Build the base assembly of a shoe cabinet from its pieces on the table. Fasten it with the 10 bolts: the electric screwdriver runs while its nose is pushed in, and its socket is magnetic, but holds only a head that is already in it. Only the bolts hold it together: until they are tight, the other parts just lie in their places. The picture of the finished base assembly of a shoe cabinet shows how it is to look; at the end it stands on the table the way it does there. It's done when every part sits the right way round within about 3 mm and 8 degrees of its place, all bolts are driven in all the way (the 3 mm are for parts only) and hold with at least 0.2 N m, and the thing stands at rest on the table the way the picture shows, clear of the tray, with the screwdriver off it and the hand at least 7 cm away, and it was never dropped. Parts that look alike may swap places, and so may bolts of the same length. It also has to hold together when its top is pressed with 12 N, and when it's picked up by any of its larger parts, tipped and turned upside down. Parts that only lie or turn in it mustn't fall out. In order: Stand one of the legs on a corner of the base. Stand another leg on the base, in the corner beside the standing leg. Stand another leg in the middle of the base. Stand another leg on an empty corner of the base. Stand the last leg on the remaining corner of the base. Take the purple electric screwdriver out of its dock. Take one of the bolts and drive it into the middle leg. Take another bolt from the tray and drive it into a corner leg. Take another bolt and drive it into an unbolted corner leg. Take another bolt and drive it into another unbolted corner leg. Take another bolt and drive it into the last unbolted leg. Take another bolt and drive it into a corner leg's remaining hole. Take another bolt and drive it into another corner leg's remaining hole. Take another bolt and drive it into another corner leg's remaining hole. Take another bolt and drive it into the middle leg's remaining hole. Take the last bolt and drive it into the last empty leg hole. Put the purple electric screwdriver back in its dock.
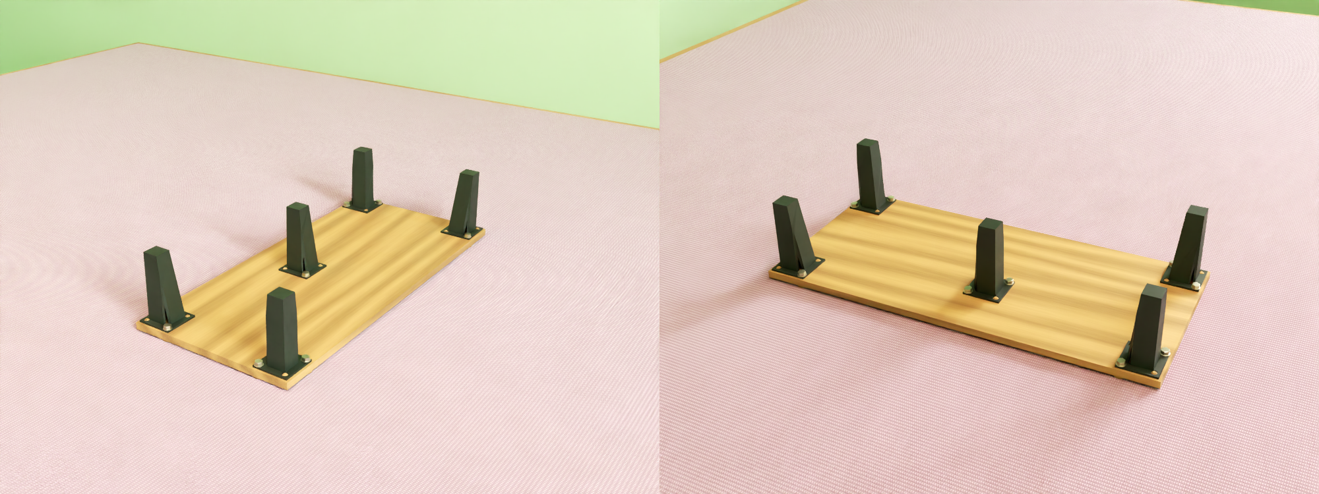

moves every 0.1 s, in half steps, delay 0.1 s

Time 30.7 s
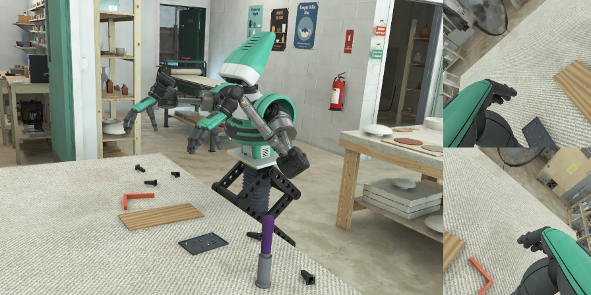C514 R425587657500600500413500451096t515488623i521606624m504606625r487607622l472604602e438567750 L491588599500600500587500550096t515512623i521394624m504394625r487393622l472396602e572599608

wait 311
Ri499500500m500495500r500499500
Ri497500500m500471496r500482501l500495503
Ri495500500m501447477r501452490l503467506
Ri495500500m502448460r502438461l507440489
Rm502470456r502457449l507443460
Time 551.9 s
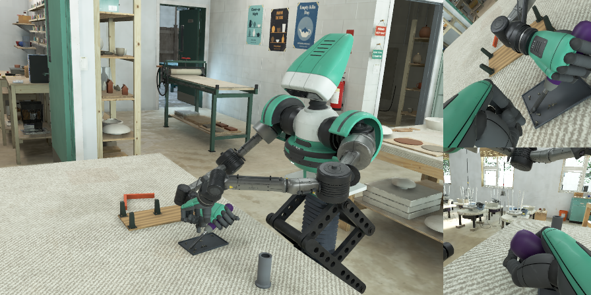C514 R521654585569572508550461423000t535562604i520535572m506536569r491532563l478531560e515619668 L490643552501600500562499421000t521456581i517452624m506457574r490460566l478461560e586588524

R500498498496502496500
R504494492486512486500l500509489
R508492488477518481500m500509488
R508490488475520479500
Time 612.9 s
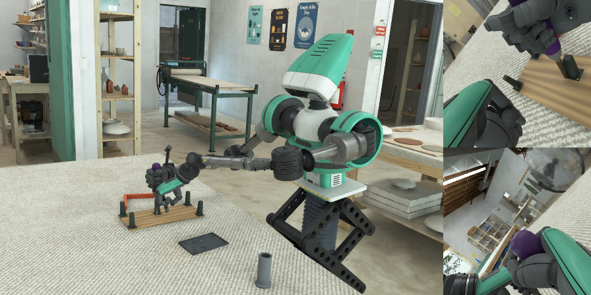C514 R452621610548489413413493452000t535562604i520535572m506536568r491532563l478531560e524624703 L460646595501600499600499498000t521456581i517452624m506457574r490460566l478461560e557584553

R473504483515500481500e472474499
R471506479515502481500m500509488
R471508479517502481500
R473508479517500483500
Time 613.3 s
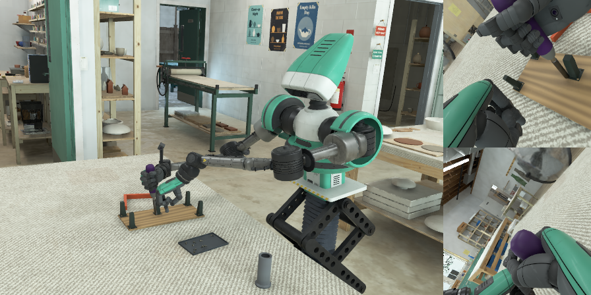C514 R447622605547491412413510452000t535562604i520535572m505536568r491532563l478531560e517619702 L459646595501600499600499498000t521456581i517452624m506457574r490460566l478461560e557584553

R471508481517500483500
R473506483515500483500
R480500487514500488500
R494480496504500498500
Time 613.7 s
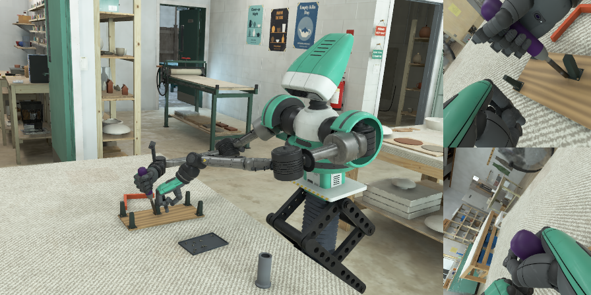C514 R442624602546494412415524454000t535562604i520535572m505536568r491532563l478531560e513615699 L460646595501600499600499498000t521456581i517452624m506457574r490460566l478461560e557584553

R508456510494500510500e503494522
R523440519487500520500m501509488
R529436525481500525500
R531436525479500527500
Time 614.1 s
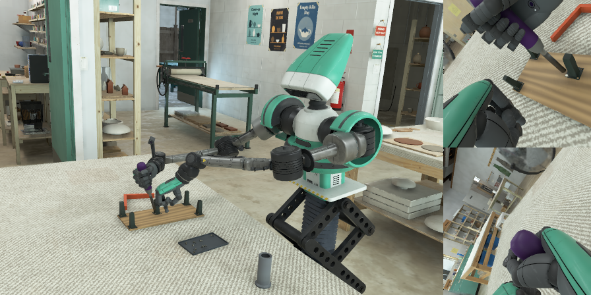C514 R443615604547493412413516453000t535562604i520535572m505536568r491532563l478531560e515615703 L459646595501600499600499498000t521456581i517452624m506457574r490460566l478461560e557584553

R529438525479500527500
R525450521483500521500e518514513
R521464515486498514500
R512480510492498508500
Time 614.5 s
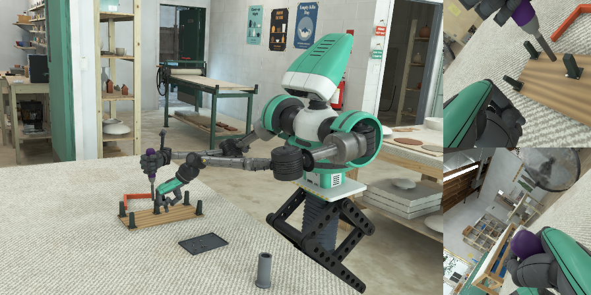C514 R448605608547489413412497453000t535562604i520535572m505536568r491532563l478531560e518618706 L459646595501600499600499498000t521456581i517452624m506457574r490460566l478461560e557584553

hold
R502498500
hold
hold
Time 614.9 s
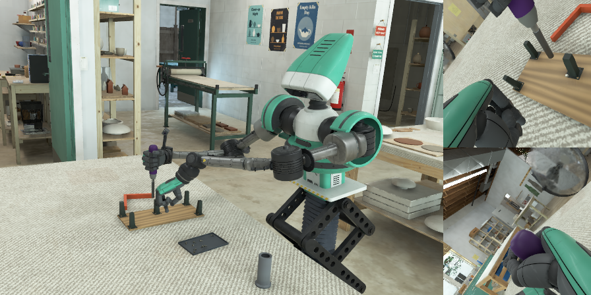C514 R450603609548488413412492452000t535562604i520535572m505536568r491532563l478531560e519619707 L459646595501600499600499498000t521456581i517452624m506457574r490460566l478461560e557584553

R502498500500500502500
hold
hold
Rl499510488
hold
hold
Rr499512491
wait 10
Rl500511487
hold
hold
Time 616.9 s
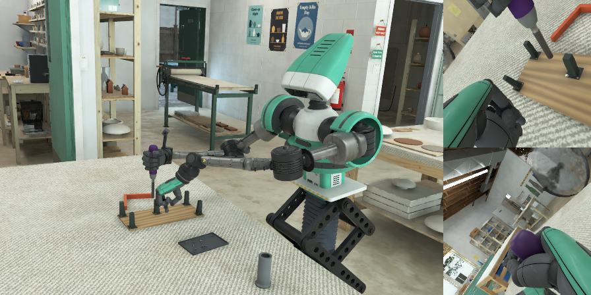C514 R450603609548488413413491452000t535562604i520535572m506536568r491532563l478531560e519619706 L459646595501600499600499498000t521456581i517452624m506457574r490460566l478461560e557584553

hold
Rl500511488
hold
hold
hold
hold
hold
hold
hold
hold
Ri501510483
hold
hold
hold
hold
hold
Ri502510483
hold
hold
hold
hold
hold
hold
Rl499511489
hold
hold
hold
hold
hold
hold
hold
hold
hold
hold
hold
hold
Rl499511488
hold
hold
hold
hold
Rm501509488
Rl500511488
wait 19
Rl499510487
hold
hold
hold
Rr498512492
hold
hold
Rl500511488
Ri502510483
hold
Rr499512491
hold
hold
R502496500 L502498498
R506490502502498502500 L508498492500504500500
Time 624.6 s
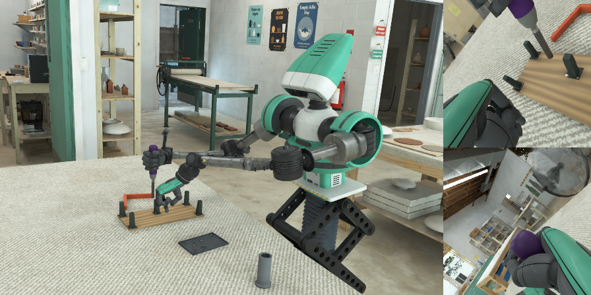C514 R450603609548488413413491452000t535562604i520535572m506536568r491532563l478531560e519619706 L459646595501600499600499498000t521456581i517452624m506457574r490460566l478461560e557584553

R516486501504494504500e494488514 L515498481500512500500
R542496501510484510500 L527496461500522502500e526494451
R570512498517474517500 L538492441500532500500
R586524497519466523500 L550488428500540500500
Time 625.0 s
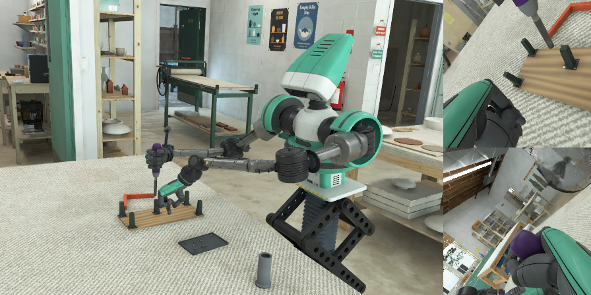C514 R456602609555494417417490445000t535562604i520535572m506536568r491532563l478531560e519617709 L463646589500600499599500487000t521456581i517452624m506457574r490460566l478461560e560584548

R590528499519462525500 L556488424502546500500
R592532501517460527500e496488514 L557490420502548500500
R594532501515460530500 L557488420500548500500
R596532499513462532500 L561490420500546500500
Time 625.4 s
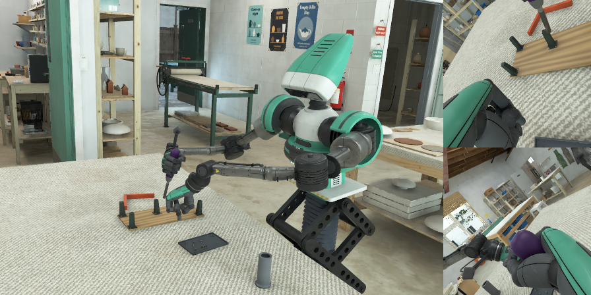C514 R475609609574514435436485424000t535562604i520535572m506536568r491532563l478531560e519615712 L474644573500600499590500456000t521456581i517452624m506457574r490460566l478461560e572584533

R596534497511462532500 L561494420502546498500
R600536497507460532500 L558498424502546498500e541506473
R600532499505460532500l500511489e500498502 L550498434502542500500
R600532497503460532500 L536496451502532500500
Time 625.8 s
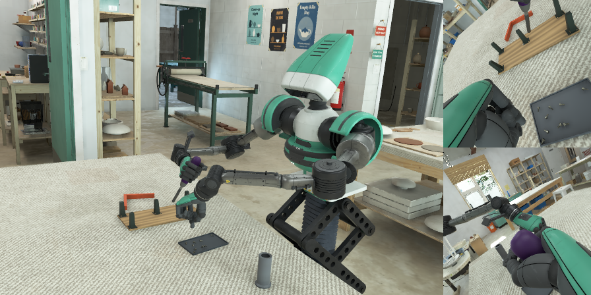C514 R496618610584535458463479410000t535562604i520535572m506536568r491532563l478531560e520615714 L486643557500600499571500430000t521456581i517452624m506457574r490460566l478461560e583586525

R598532493499460534500 L525496467500520498500
R600534491497462532500 L513500484500510498500
R598534493495462532500 L506500494
R598534497493462532500m500509488r499512491e502508490
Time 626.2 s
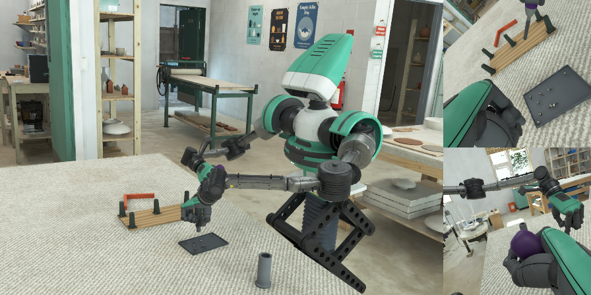C514 R519627609581556483498473404000t535562604i520535572m506536568r491532563l478531560e521617712 L490643551500600500562500421000t521456581i517452624m506457574r490460566l478461560e586586523

R598532499489462530500
R598532501487462528500
R598534501485462529500
R582548501485466527500
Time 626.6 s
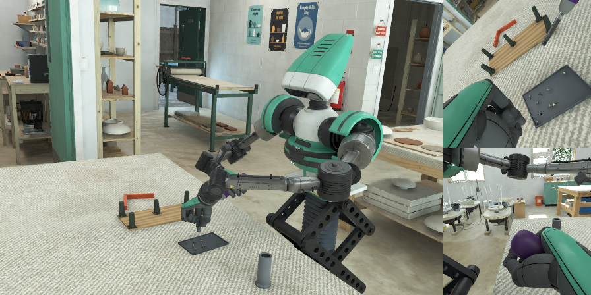C514 R537634609572569497527468409000t535562604i520535572m505536568r491532563l478531560e521619710 L490643551500600500562500421000t521456581i517452624m506457574r490460566l478461560e586586523

R560566502485470523500
R532582503486478514500m501509488l499510488
R512586504490484510500
R502570502494490508500
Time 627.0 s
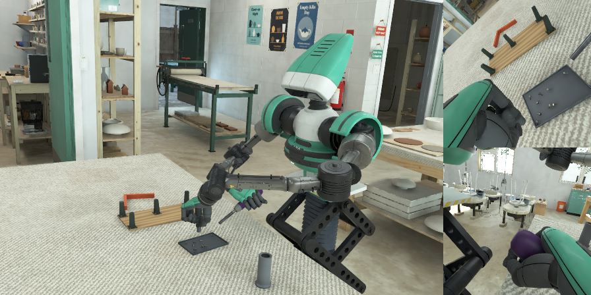C514 R547649610563578503548464420000t535562604i520535572m505536568r491532563l478531560e525624706 L491643551500600500562500421000t521456581i517452624m506457574r490460566l478461560e586586523

R502544500496494506500
R502520498
hold
hold
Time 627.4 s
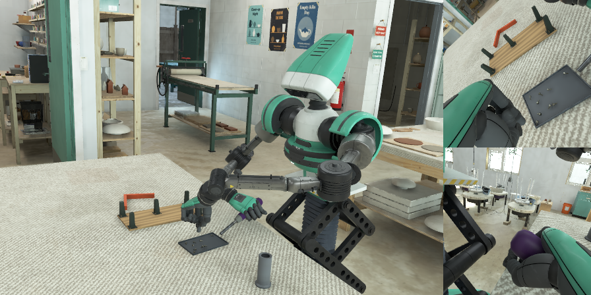C514 R548658610561580504552464422000t535562604i520535572m505536568r491532563l478531560e527627704 L490643551500600500562500421000t521456581i517452624m506457574r490460566l478461560e586586523

R498498500
R498498500498500502500
Rl500511488
hold
hold
hold
hold
hold
hold
hold
hold
hold
hold
hold
hold
hold
hold
hold
hold
hold
hold
hold
hold
hold
hold
hold
Rl499510488
hold
hold
hold
hold
hold
hold
hold
hold
hold
Rl500511488
hold
hold
hold
hold
hold
hold
hold
hold
Ri501510483
hold
hold
hold
hold
hold
Ri502510483
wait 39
Rl499510488
hold
hold
hold
hold
hold
hold
hold
hold
hold
Rl500511488
hold
hold
hold
hold
hold
hold
Rr499511491
Rm501509488
hold
hold
hold
Ri502510483
hold
hold
hold
hold
hold
hold
hold
hold
hold
hold
hold
hold
hold
hold
hold
hold
hold
hold
hold
hold
hold
hold
hold
hold
hold
hold
hold
hold
hold
Rr498512492
hold
hold
hold
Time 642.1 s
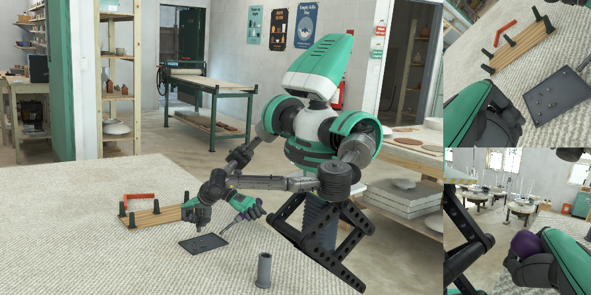C514 R548658610560580503552464423000t535562604i519535572m505536569r491532563l478531560e527627705 L490643551500600500562500421000t521456581i517452624m506457574r490460566l478461560e586586523

Rr499512491
hold
hold
hold
hold
hold
hold
hold
hold
hold
hold
hold
hold
hold
hold
hold
Rr499512491
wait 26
Rm500509488
hold
hold
hold
hold
hold
hold
hold
hold
hold
hold
hold
hold
Rm501509489
Ri501510483
hold
hold
Rm501509488
hold
hold
hold
hold
hold
Ri502510483
hold
Rl499510488
hold
hold
hold
hold
hold
hold
hold
hold
hold
hold
Rl500511488
hold
hold
hold
Rm501509487
hold
hold
hold
hold
hold
hold
hold
Rr499511490
hold
hold
hold
Rr499512491
hold
hold
hold
hold
Rm500509488
hold
hold
hold
hold
hold
hold
Rm501509488r499512492
hold
hold
hold
hold
hold
hold
hold
hold
hold
hold
hold
Rr498511491
hold
hold
hold
hold
hold
hold
Rr499512491
hold
hold
hold
hold
hold
Ri502510483
hold
hold
Rr499512491
hold
hold
hold
hold
hold
hold
hold
hold
hold
hold
hold
hold
hold
hold
hold
hold
hold
hold
hold
hold
hold
hold
Rm501509488
hold
hold
hold
hold
hold
hold
hold
hold
hold
hold
hold
hold
hold
Rr499512492
hold
hold
hold
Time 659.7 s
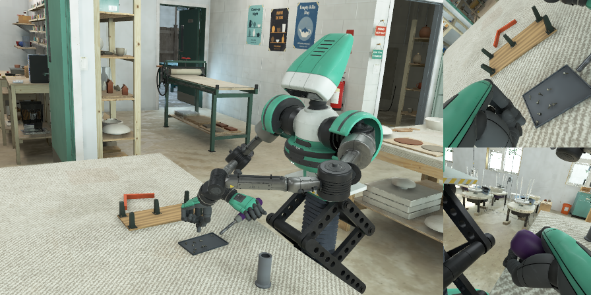C514 R548658610560580503552464423000t535562604i520535572m506536568r491532563l478531560e527627705 L490643551500600500562500421000t521456581i517452624m506457574r490460566l478461560e586586523

hold
hold
hold
Rr499512491
hold
hold
hold
hold
hold
hold
hold
hold
hold
hold
hold
hold
hold
hold
hold
hold
hold
Rr498511491
hold
hold
hold
hold
hold
hold
hold
Rr499512491
hold
hold
hold
hold
hold
hold
hold
hold
Rm500509488r499512491
hold
hold
hold
hold
Rm501509488
hold
hold
hold
hold
hold
hold
hold
hold
hold
Rl499510488
hold
hold
hold
hold
hold
hold
Ri501510484l500511488
hold
hold
Rr499512492
hold
hold
hold
Ri502510483
hold
hold
Rr499512491
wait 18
Rr498511491
hold
hold
hold
hold
hold
Rr499512491
Rm501509488
hold
hold
Ri502510483
hold
hold
Rr499512491
hold
hold
hold
hold
hold
hold
hold
hold
hold
hold
hold
hold
hold
hold
hold
hold
hold
L500502506
L499512516
L499528532
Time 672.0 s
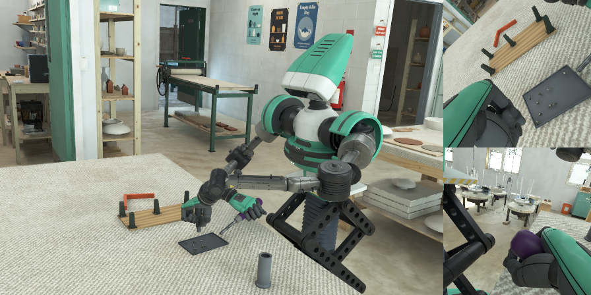C514 R548658610560580503552464423000t535562604i520535572m506536568r491532563l478531560e527627705 L490643552500600500562500421000t521456581i517452624m506457574r490460566l478461560e586587523

L502544550
L502554564
L502558574500500498500
L504554568
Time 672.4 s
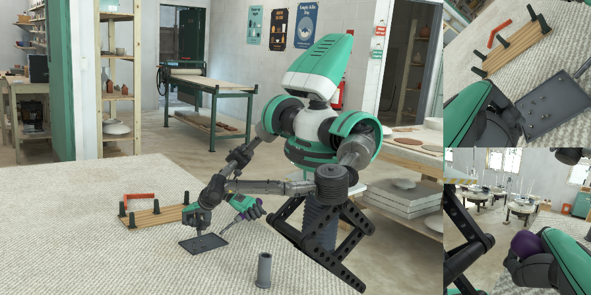C514 R548658610560580503552464423000t535562604i520535572m506536568r491532563l478531560e527627705 L490651561500600500562500421000t521456581i517452624m506457574r490460566l478461560e584590525

L504546546
Rl499511489 L503536522
L500524510
L498514508
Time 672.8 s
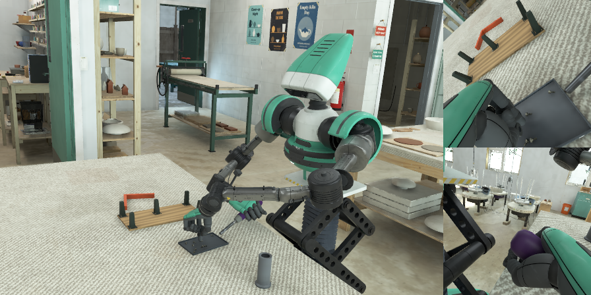C514 R548658610560580503552464423000t535562604i520535572m506536568r491532563l478531560e527627705 L491661571501600499562499421000t521456581i517452624m506457574r490460566l478461560e582595528

L494506508e490496504
Re494494502 L494496508
L494494512
L496496514
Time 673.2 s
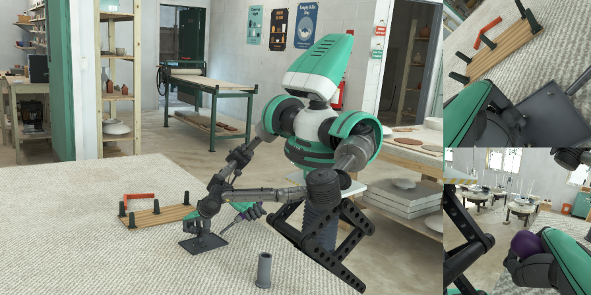C514 R548658610560580503552464423000t535562604i520535572m506536568r491532563l478531560e526626705 L490663573501600500562499421000t521456581i517453624m506457574r490460566l478461560e580595530

L498504514
L500502512i500499500
Rl500511488 L504500512
L506500512
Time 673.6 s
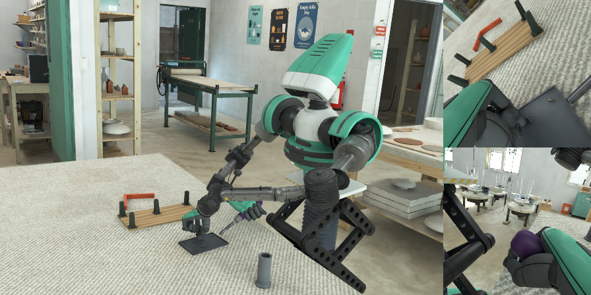C514 R548658610560580503552464423000t535562604i520535572m506536568r491532563l478531560e526626705 L490663576501600499562499421000t521456581i517454624m506457574r490460566l478461560e580595530

L510500510i500498501
L512500508i500498501
L512500508
L512502508500502500500i499498501
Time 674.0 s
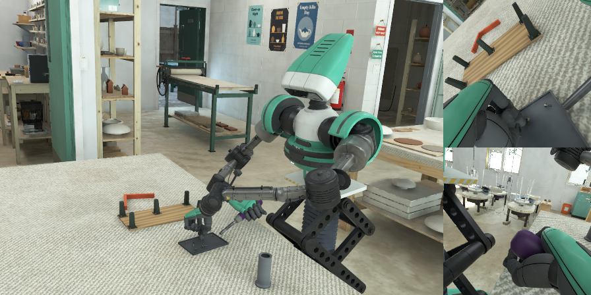C514 R548658610560580503552464423000t535562604i520535572m506536568r491532563l478531560e526626705 L492663578501600499562499421000t521456581i518453624m506457574r490460566l478461560e581595529

L510502504
Rl499510488 L508502500
Rr499512492 L508502500
hold
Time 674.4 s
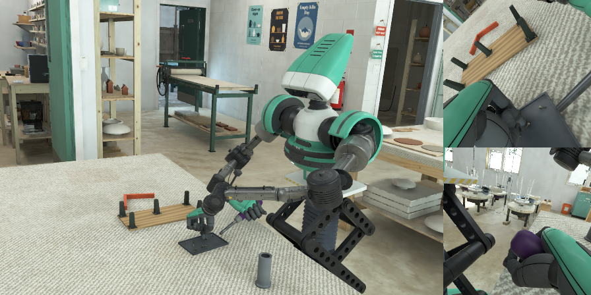C514 R548658610560580503552464423000t535562604i520535572m506536568r491532563l478531560e526626705 L493663579501600500561499421000t521456581i517453624m506457574r490460566l478461560e582595528

L504502500
L500496500i499498501
L496484500
L494470488
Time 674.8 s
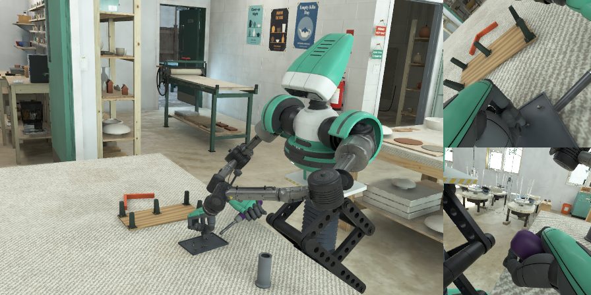C514 R548658610560580503552464423000t535562604i520535572m506536568r491532564l478531560e526626705 L494663579501600499561499421000t521456581i517452624m506457574r490460566l478461560e582595528

Rr499512491 L493458462i500501500
L494452438
L491448424
L491450418
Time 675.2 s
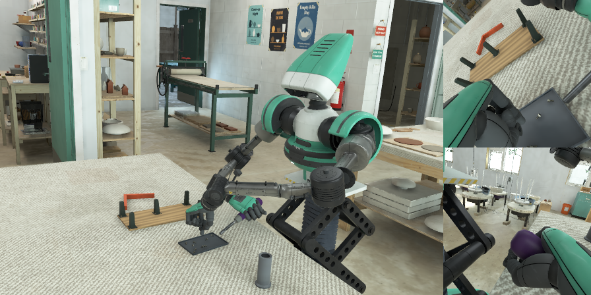C514 R548658610560580503552464423000t535562604i520535572m506536568r491532563l478531560e526626705 L492655572501600499561499421000t521456581i517452625m506457574r490460566l478461560e584592526

L491452418e506474488
L492462428
L492472448
L497484468
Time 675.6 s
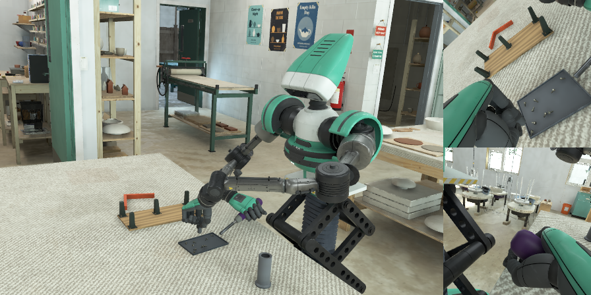C514 R548658610560580503552464423000t535562604i520535572m506536568r491532563l478531560e526626705 L490646555501600500561499421000t521456581i517453624m506457574r490460566l478461560e585588524

Rl500511488
hold
hold
hold
L500498500
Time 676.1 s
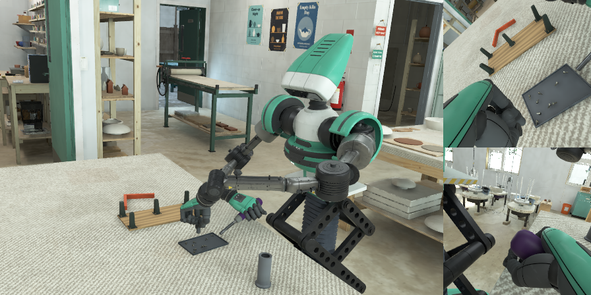C514 R548658610560580503552464423000t535562604i520535572m506536568r491532563l478531560e526626705 L490644551501600499561499421000t521456581i517453624m506457574r490460566l478461560e585587524

hold
hold
hold
hold
hold
hold
hold
Rm500509488r498511491
L500500500
hold
hold
hold
Rm501509488
Rr499512491
hold
hold
Ri501510482
hold
hold
hold
hold
Rr499512491
hold
hold
Ri502510483
hold
hold
hold
hold
hold
hold
hold
Rl499510487
hold
hold
hold
hold
hold
Rl500511488
hold
hold
hold
hold
hold
hold
hold
hold
hold
hold
hold
hold
hold
Ri502510483
Rl500511489
hold
hold
hold
hold
hold
hold
hold
hold
Rl499511488
hold
hold
Rr499512492
hold
hold
Rm501509488
hold
hold
Rr499512491
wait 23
Rr499511491
hold
hold
hold
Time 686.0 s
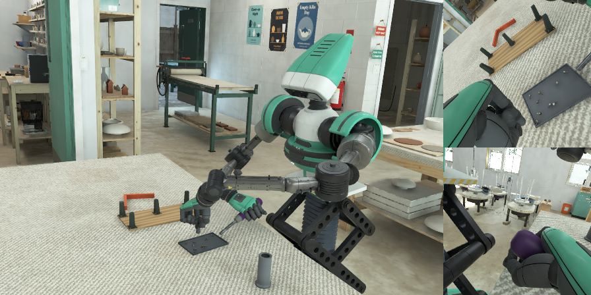C514 R548658610560580503552464423000t536562604i520535572m506536568r491532563l478531560e526626705 L490644551501600499561499421000t521456581i517453624m506457574r490460566l478461560e585587524

hold
hold
hold
hold
hold
hold
Rr498512491
hold
hold
hold
hold
hold
hold
hold
Rr499512491
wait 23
Rr499512492
hold
hold
hold
hold
Rr499512491
Rl499510488
hold
hold
R498496502500498502500
R492492502506494502500
R484486505512488502500l500511488
R470478507522480503500
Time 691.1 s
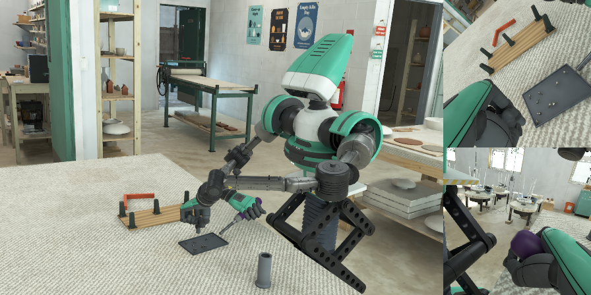C514 R546657610560579509555467424000t536562604i520535572m506536568r491532563l478531560e524625702 L490644551501600499561499421000t521456581i517453624m506457574r490460566l478461560e585587524

R458470507532472507500
R452466506536468509500
R450466508538464511500
R450466510539464515500e453456420
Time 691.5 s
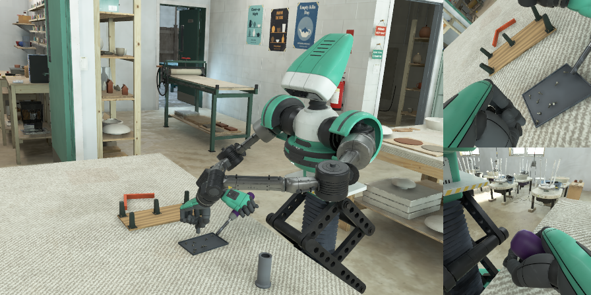C514 R537651614551575541572488432000t536562604i520535572m506536568r491532563l478531560e515620688 L490644551501600499561499421000t521456581i517453624m506457574r490460566l478461560e585587524

R452468508537466517500e454444428
R458478505531470515500e460442437
R466488501522476511500e470452449
R478502497512486508500e483468467
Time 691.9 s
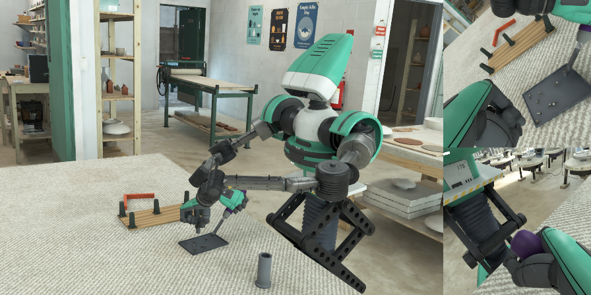C514 R528646616535568565584507447000t536562604i520535572m506536568r491532563l478531560e508612678 L490644551501600499561499421000t521456581i517453624m506457574r490460566l478461560e585587524

R488510494
R494512494e496488492
R496508494
Rm500509489
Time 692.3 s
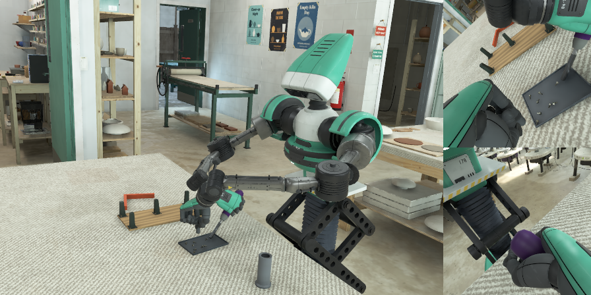C514 R525648615531566568586511451000t536562604i520535572m506536568r491532563l478531560e506608672 L490644551501600499561499421000t521456581i517453624m506457574r490460566l478461560e585587524

hold
hold
hold
hold
hold
Rm501509488
hold
hold
hold
Rr499511491
hold
hold
hold
hold
hold
hold
hold
Rr498512491
hold
hold
hold
Ri501510483
hold
hold
hold
hold
Rr499512491
hold
Ri502510483
hold
hold
Rm501509487
hold
hold
Rr499512492
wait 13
Rm501509488r499512491
hold
hold
hold
hold
hold
hold
Rl499511489
hold
R500496498500502500500e494492500
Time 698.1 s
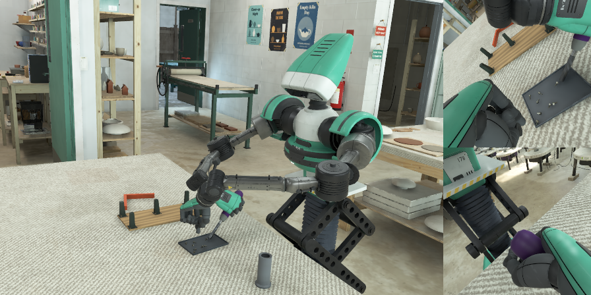C514 R525649615531567568586511450000t535562604i520535572m506536568r491532563l478531560e506607672 L490644551501600499561499421000t521456581i517453624m506457574r490460566l478461560e585587524

R500494496500504500500
R498492494500504500500i502510483e492484498
R496490496
R494492496
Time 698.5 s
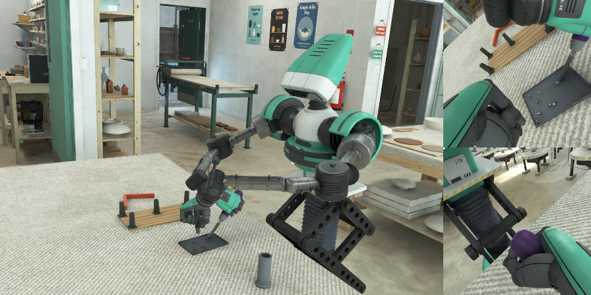C514 R525647614532566567585511449000t535562604i520535572m506536568r491532563l478531560e504604672 L490643551501600499561499421000t521456581i517453624m506457574r490460566l478461560e585587524

R496496496
R496498494r498511491
R496498494l500511488e498492492
R496498494
